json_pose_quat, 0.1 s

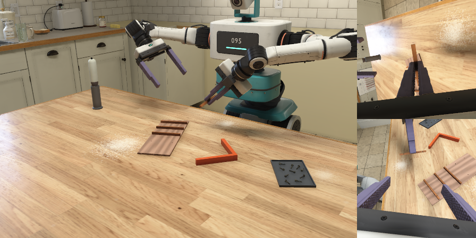R 437 -123 936, -1 72 -69, 96 -19 -21, 126. L 431 64 875, -1 -73 -68, -13 68 -72, 8. Base. Camera 1455 799 1275, -71 -62 -35, -65 76 -3
{"right": {"position": [0.437, -0.123, 0.936], "rotation": [0.317, -0.736, -0.551, -0.233], "gripper": 0.126}, "left": {"position": [0.431, 0.064, 0.875], "rotation": [0.030, 0.057, -0.916, 0.396], "gripper": 0.008}, "base": [0.000, 0.000, 0.000]}

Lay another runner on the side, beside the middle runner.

{"right": {"position": [0.439, -0.093, 0.942], "rotation": [0.318, -0.670, -0.607, -0.286]}, "left": {"position": [0.436, 0.027, 0.879], "rotation": [0.011, 0.018, -0.902, 0.432], "gripper": 0.006}}
